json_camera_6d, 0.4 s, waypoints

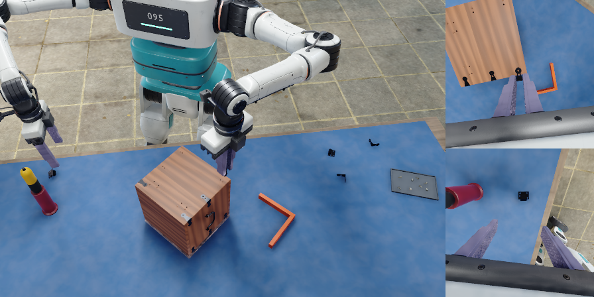R -531 10 1242, 8 63 78, -16 -76 63, 90. L 6 49 1015, -4 60 80, 70 -56 45, 14. Base. Camera 1091, 1 -63 -78
{"right": {"position": [-0.531, 0.010, 1.242], "rotation": [-0.985, 0.169, -0.039, -0.155, -0.761, 0.630], "gripper": 0.090}, "left": {"position": [0.006, 0.049, 1.015], "rotation": [-0.715, -0.574, 0.399, 0.698, -0.558, 0.449], "gripper": 0.014}, "base": [0.000, 0.000, 0.000]}

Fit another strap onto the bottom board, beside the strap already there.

{"right": {"position": [-0.552, 0.035, 1.272], "rotation": [-0.950, 0.239, -0.199, -0.311, -0.739, 0.597], "gripper": 0.090}, "left": {"position": [0.012, 0.071, 1.030], "rotation": [-0.760, -0.507, 0.407, 0.650, -0.592, 0.477], "gripper": 0.009}, "base": [0.000, 0.000, 0.000]}
